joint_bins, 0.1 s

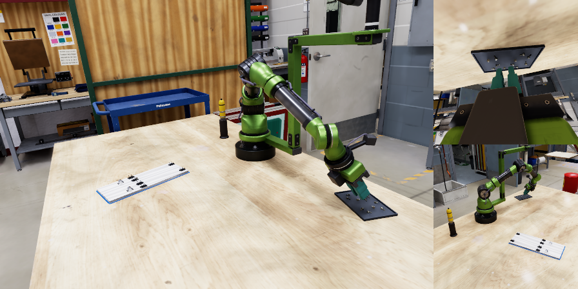R joints -56 54 36 80 -11 64 66, -15 515 50, -56 7 -83, -13 -99 1, 13. Camera 621 1013 473, -38 -86 -33, -90 43 -8

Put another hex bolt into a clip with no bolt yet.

129 132 132 128 123 125 132 36
